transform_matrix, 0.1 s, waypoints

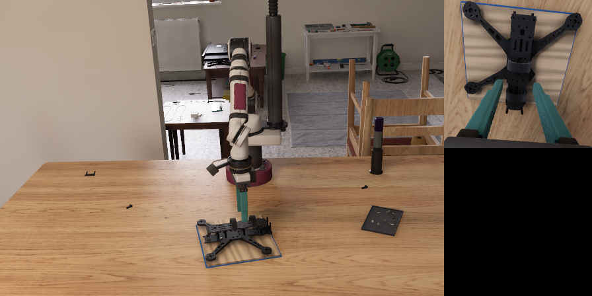R 413 -1 86, 0 0 -100, -97 -26 0, 49. Camera 1703 94 830, -92 -10 -38, -9 99 -6
matrix: 0.255 -0.967 -0.001 0.413 -0.967 -0.255 0.000 -0.001 0.000 0.002 -1.000 0.086; gripper: 0.049

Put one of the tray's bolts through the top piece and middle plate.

matrix: 0.255 -0.967 -0.005 0.413 -0.967 -0.255 -0.008 -0.001 0.006 0.007 -1.000 0.089
